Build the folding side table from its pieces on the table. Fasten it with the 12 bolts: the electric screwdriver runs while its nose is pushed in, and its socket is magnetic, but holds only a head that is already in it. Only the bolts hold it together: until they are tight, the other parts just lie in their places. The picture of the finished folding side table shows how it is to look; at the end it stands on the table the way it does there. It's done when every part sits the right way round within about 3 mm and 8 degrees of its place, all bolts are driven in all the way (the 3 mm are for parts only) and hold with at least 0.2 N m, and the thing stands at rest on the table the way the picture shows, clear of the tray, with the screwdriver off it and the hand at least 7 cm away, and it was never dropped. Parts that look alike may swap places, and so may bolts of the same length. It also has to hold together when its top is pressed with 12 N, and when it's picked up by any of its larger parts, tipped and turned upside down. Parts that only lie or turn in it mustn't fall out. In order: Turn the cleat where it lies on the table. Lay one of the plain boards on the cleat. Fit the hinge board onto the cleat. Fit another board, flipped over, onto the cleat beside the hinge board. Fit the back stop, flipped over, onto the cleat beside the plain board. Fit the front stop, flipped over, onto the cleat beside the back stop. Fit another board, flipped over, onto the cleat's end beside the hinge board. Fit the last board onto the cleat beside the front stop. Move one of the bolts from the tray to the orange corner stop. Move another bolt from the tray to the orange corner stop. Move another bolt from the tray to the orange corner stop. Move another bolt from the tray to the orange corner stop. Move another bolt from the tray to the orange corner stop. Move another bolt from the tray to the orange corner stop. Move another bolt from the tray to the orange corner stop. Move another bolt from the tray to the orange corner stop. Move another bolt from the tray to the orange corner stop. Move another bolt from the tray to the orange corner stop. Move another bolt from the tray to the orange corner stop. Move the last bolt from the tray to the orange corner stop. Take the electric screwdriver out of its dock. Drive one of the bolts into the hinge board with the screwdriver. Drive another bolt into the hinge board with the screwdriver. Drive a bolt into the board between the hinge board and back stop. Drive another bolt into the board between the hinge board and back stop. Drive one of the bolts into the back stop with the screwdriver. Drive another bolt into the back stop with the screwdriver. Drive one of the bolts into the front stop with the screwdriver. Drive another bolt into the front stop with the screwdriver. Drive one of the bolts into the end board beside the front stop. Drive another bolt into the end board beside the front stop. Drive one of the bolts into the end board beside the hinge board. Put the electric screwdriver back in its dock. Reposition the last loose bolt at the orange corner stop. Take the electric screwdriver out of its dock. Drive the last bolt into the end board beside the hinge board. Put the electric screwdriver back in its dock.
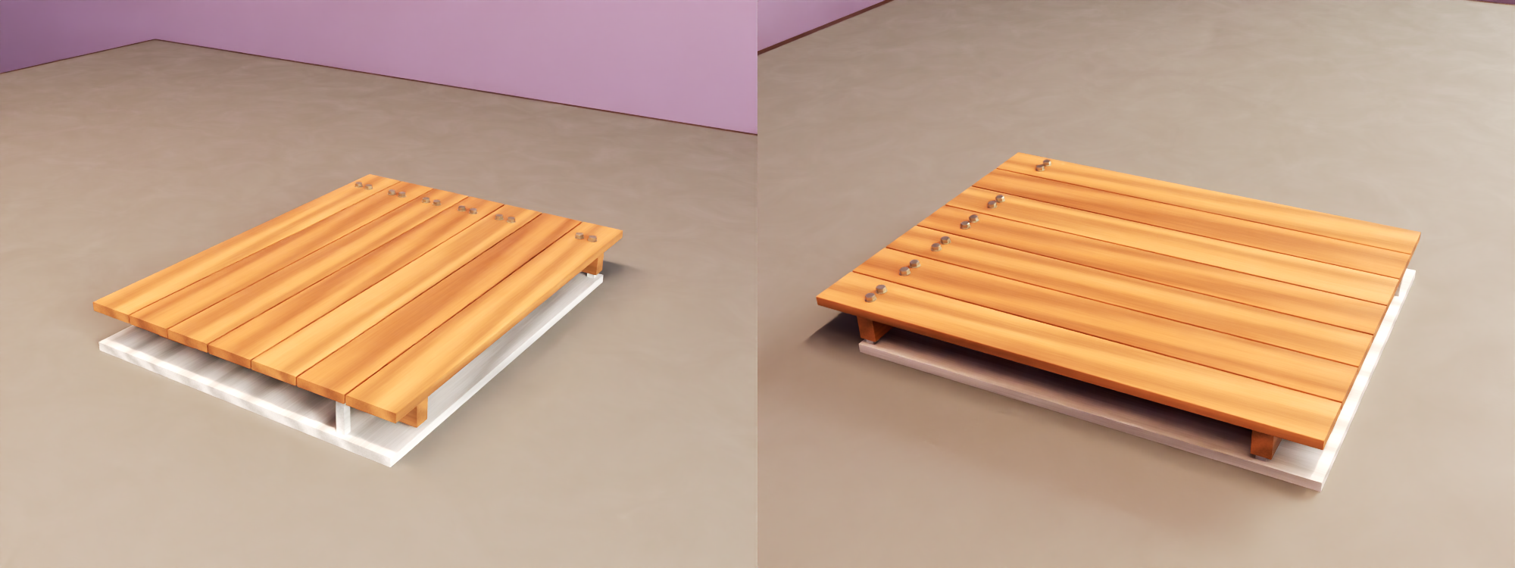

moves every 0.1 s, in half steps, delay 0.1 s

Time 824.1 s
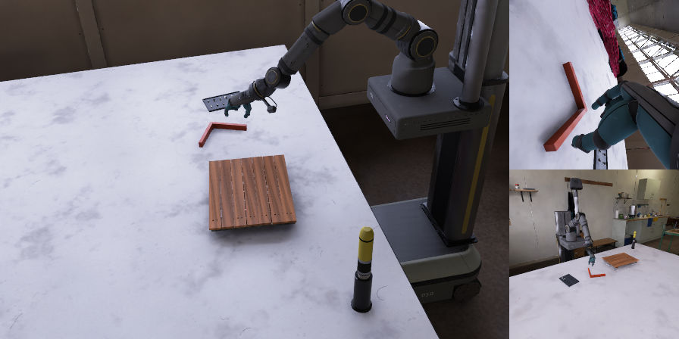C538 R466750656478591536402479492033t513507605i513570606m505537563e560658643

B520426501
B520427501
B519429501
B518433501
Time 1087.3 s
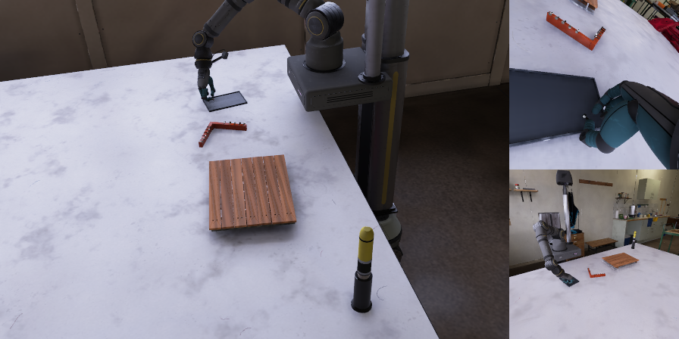C538 R441767711524597502461511408005t515527591i515552592m505537563e496669741

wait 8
Rt499501500
hold
hold
hold
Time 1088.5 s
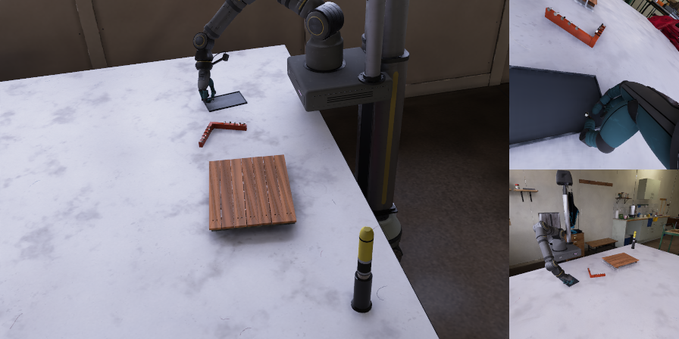C538 R441768711523597502461512409004t514527590i515552592m505537563e496669741

Rt500502500i500497500
Rt500504500i500495500
hold
Rt500503500i500495500
Rt500503500i500495500
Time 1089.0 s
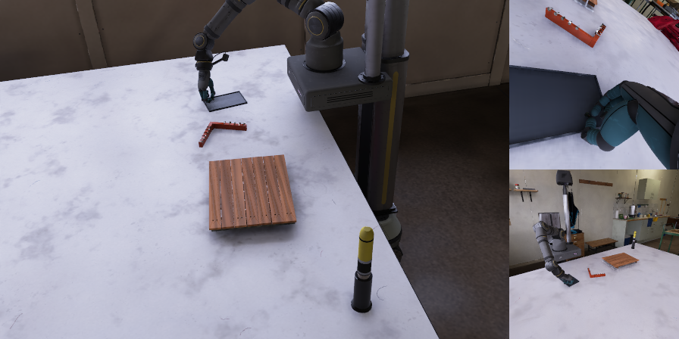C538 R441768711523597502461511409000t514531590i515548592m505537563e496669741

Rt500503500
Rt500503500i500497500
Rt500500499i500499499
R500502500t501502498i501497498m500500499
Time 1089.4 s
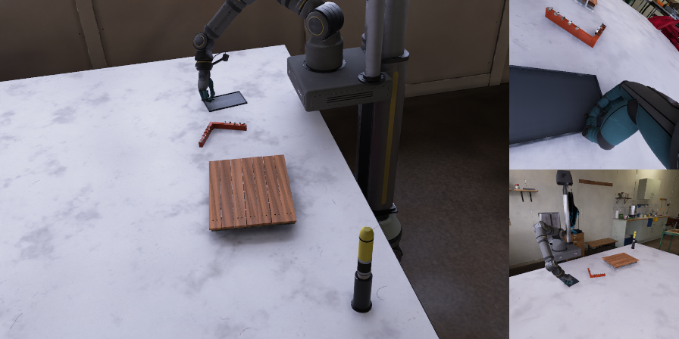C538 R441768711523597502461511409000t514533591i516544592m505537563e496669741

Rt501504497i501495497m500500497
hold
Rm500500497
Rm500500497
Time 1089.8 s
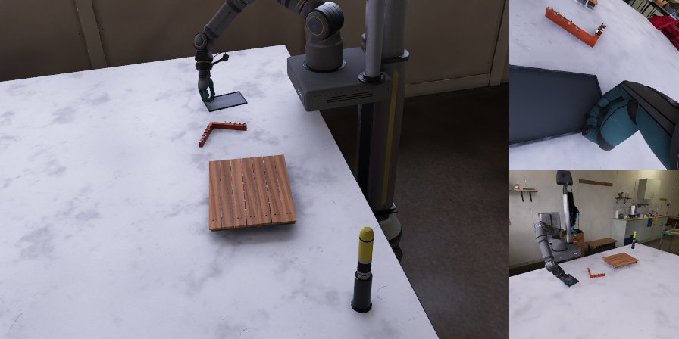C538 R441768711523597502461511409000t515533590i516543592m505537560e496669741

hold
Rm500500497
hold
R500498500m500500498
R500494502502502498500m500500498
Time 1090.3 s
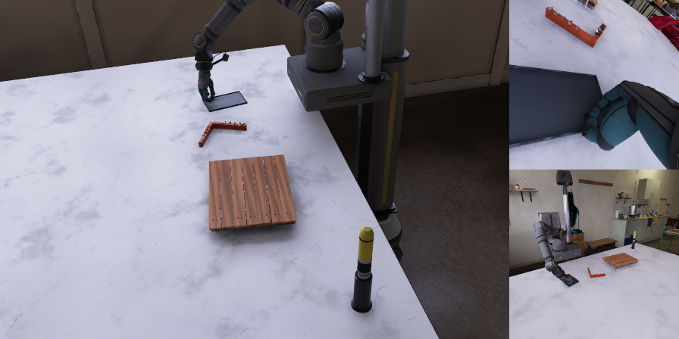C538 R441768711523597502461511409000t515533590i516543592m506537556e496669741

R500484502m500500498
R498470500
R498460498m500501498
R496456498
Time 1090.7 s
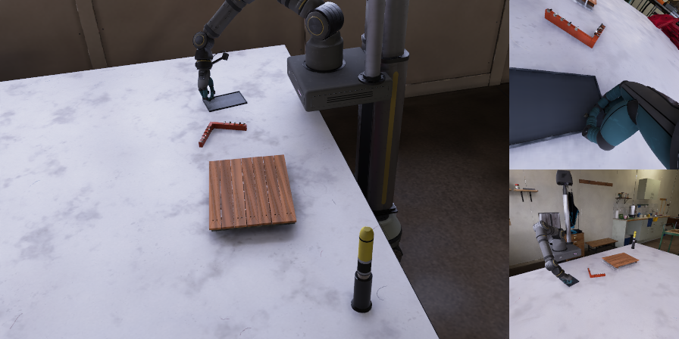C538 R441766711524597503461512409000t515533590i516543592m506537554e496668741

R498462498
R498474500
hold
hold
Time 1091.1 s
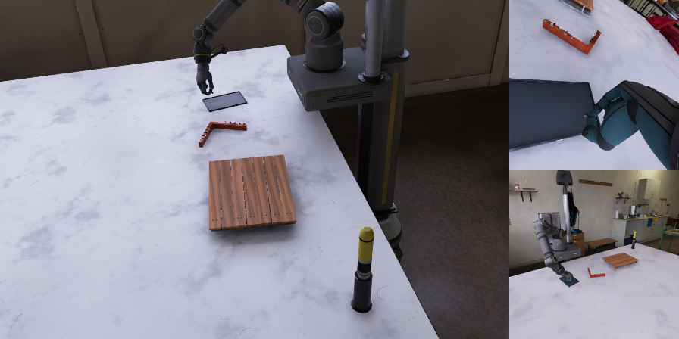C538 R440760711524597503460513409000t515533590i516543592m506538552e498664740

R500498500
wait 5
R501492492500492500500
R505484484500484500500
R508468465500466500500
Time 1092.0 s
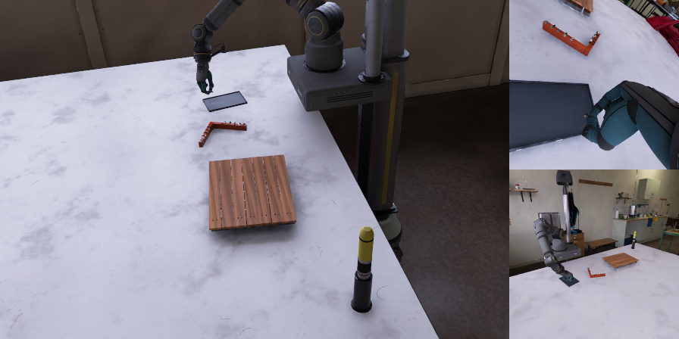C538 R441759711524597503462513408000t515533590i516543592m506538552e498664740

R513458451498450500500
R516458437498438500500
R517468431496430500500
R517480427494426500500
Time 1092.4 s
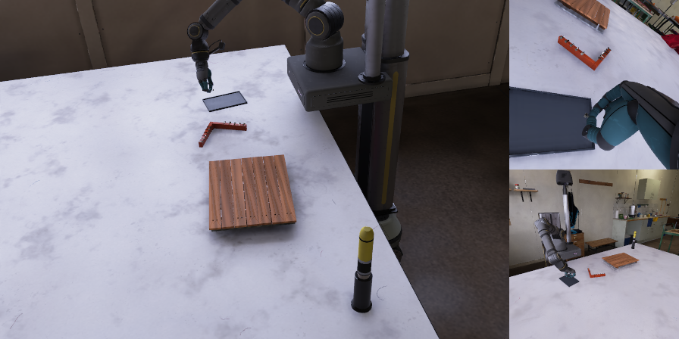C538 R442754704522597508486512402000t515533590i516543592m506538552e496662736

R517492427492424501500
R515498427490426501500
R515500429488428503500
R515502429488428501500
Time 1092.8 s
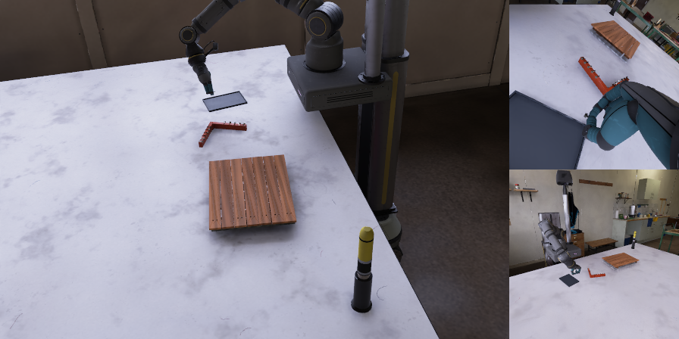C538 R445752693517598512525508404000t515533590i516543592m506538552e491666730

R515502433486430501500
R517502433486430501500
R518500435484432501500
R520500435482432501500
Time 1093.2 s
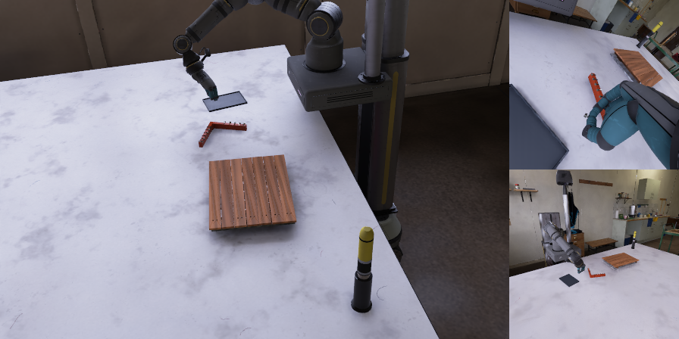C538 R447752682512599511559502420000t515533590i516543592m506538552e486671723

R518498437482432499500
R518498437480430497500
R516496437480432497500
R514500441480436497500
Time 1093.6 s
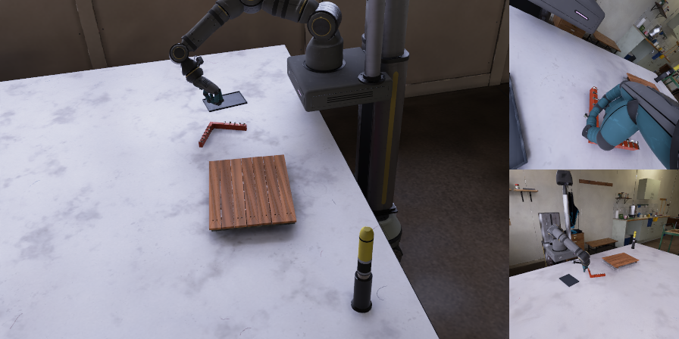C538 R449752672509599505584495447000t515533590i516543592m506538552e483676715

R513504449484446497500
R510510463488460499500
R506512478492476499500
R503510490496488500500
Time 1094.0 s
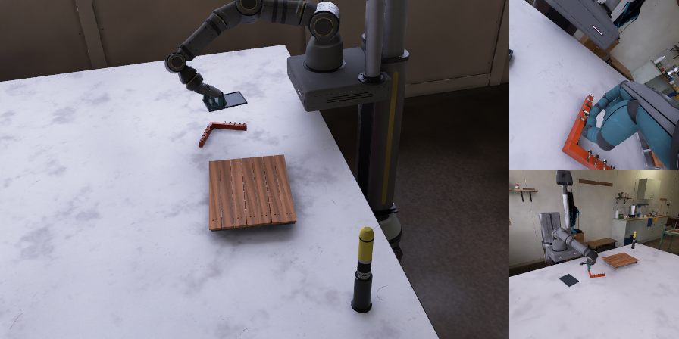C538 R451753664510599499596490473000t515533590i516543592m506538552e481681708

hold
hold
Rt500504498
hold
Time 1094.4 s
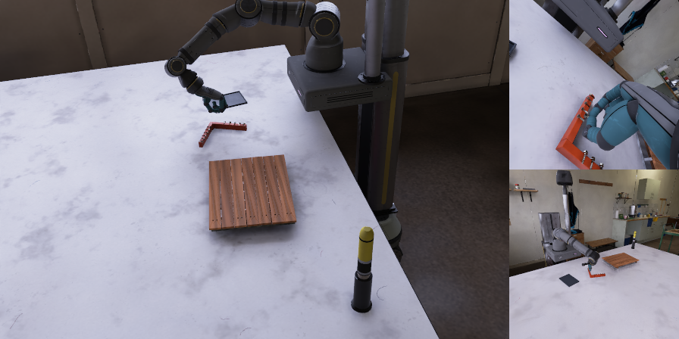C538 R451754663510599498597490477000t515533590i516543592m506538552e481681707

hold
hold
hold
hold
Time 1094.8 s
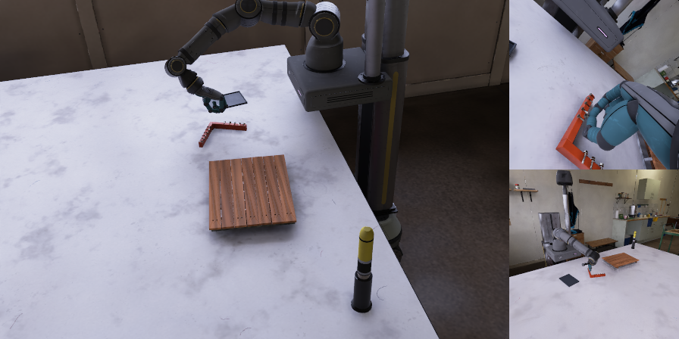C538 R451754663510599498597490476000t514533590i516543592m506538552e481681707

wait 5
R500502502
R502508502
R504518502
R504528500
R504538498
R502538496
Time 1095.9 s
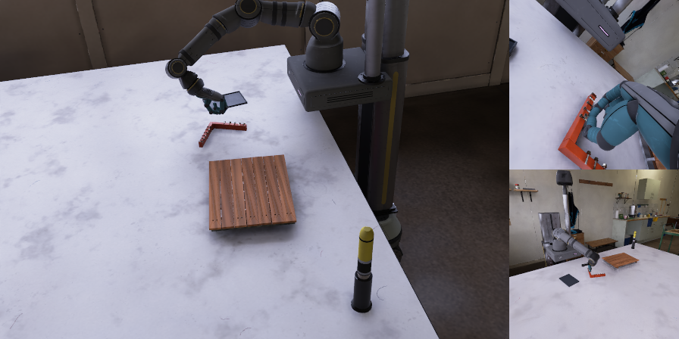C538 R452757663510599498597490476000t514533590i516543592m506538552e481683707

R502536496
R502526498
R500518500
hold
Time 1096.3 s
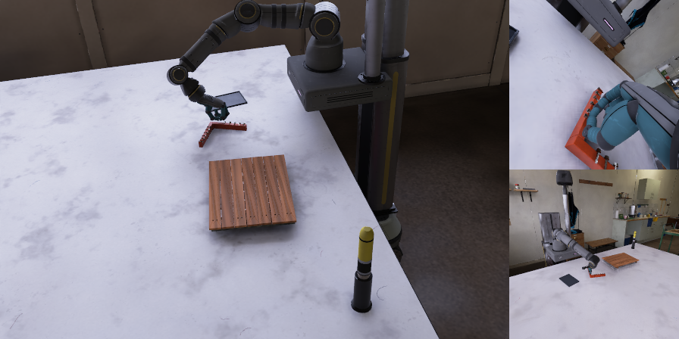C538 R452762662510599498597490476000t514533590i516543592m506538552e480686706

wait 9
R500500500
hold
R500502500
hold
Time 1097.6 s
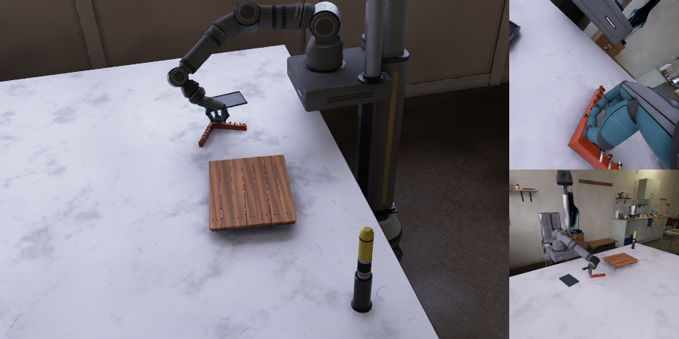C538 R452763662510599498597490476000t514533590i516543592m506538552e480687705

hold
R500500500
R500502498
R500502496t501504499
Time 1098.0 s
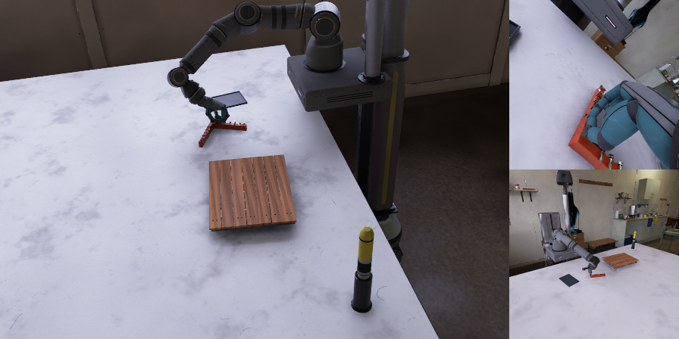C538 R452764662510599498597490476000t514533590i516543592m506538552e480687705

hold
R498500494
hold
hold
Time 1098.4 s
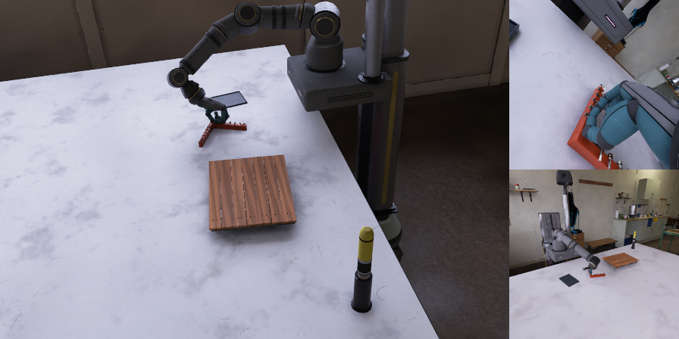C538 R452764661510599498597490476000t515533590i516543592m506538552e480687704

R500500498t500503498
Rt500501499i500498499
Rt499500500i500501500
Rt500499500
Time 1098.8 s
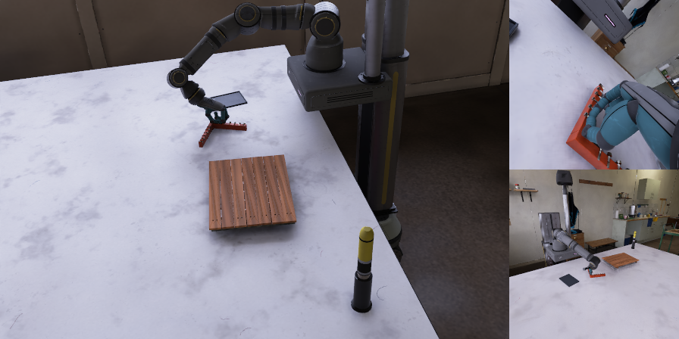C538 R452764661510599498597490476000t515532590i516543592m506538552e480687704

Rt500498500i500502500
Rt500497500i500503500
Rt500496500
Rt500496500
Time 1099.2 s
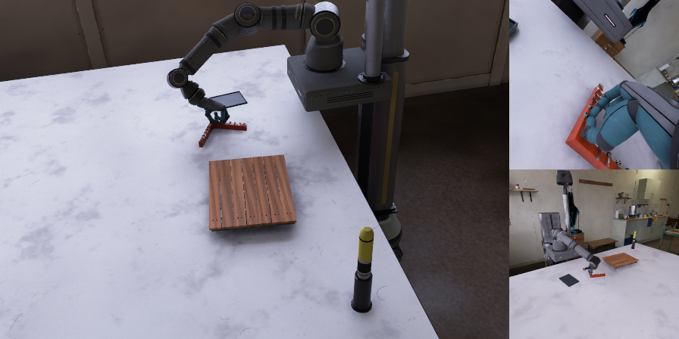C538 R452764661510599498597490476000t515531590i516546592m506538552e480687704

Ri500501500
Rt500497501
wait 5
Rt500499501e503490486
hold
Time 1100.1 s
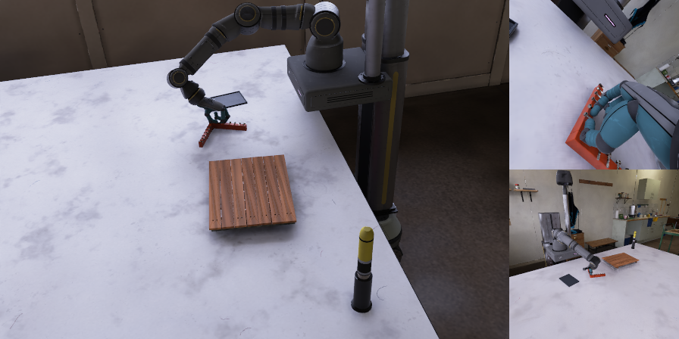C538 R452764661510599498597490476002t515528590i516547592m506538552e480687704

hold
hold
hold
Rt500500501
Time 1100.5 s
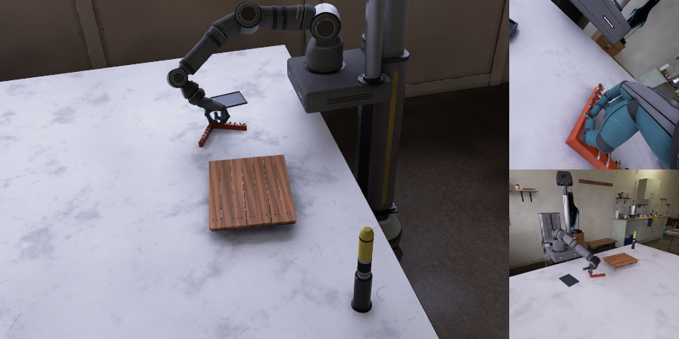C538 R452764661510599498597490476002t515528590i516547592m506538552e480686703

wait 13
Rt499500501
hold
hold
hold
hold
hold
Rt500499500
hold
hold
hold
hold
hold
hold
hold
hold
hold
R500498500
R500496500t501500500
R500484502498498498500t500497500i499505500m500499504
R502470506m500498506
R503452510t500499500m500499507
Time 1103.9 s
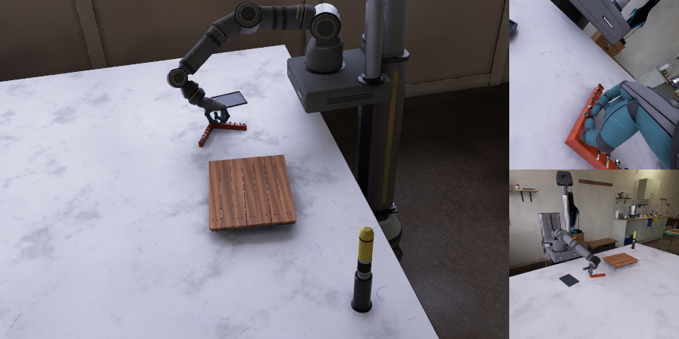C538 R452763661510599497597489477004t515527590i515550592m506537554e481685703

R503436514t500501500i500501500m500500505
R503434512m500500504
R503442508
R502462504
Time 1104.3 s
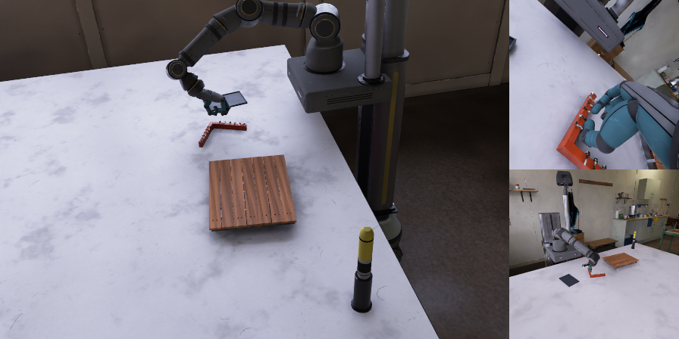C538 R452755663511599497597489477005t515527590i515552592m506536561e481680705

hold
R500492502
hold
hold
